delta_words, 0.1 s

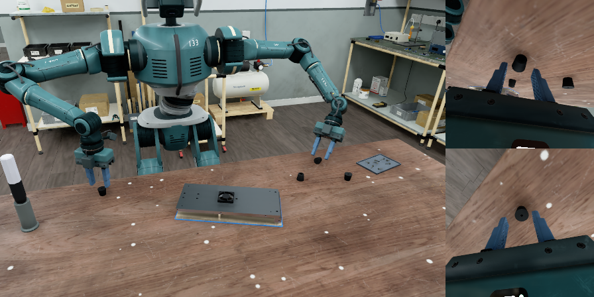R -401 607 909, 0 100 0, 97 0 -23, 44. L 389 621 1136, -37 80 -48, 79 0 -62, 45. Base. Camera 656, 0 47 89, 100 -1 0

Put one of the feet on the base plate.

R right 0 L down 13 tipaway 0
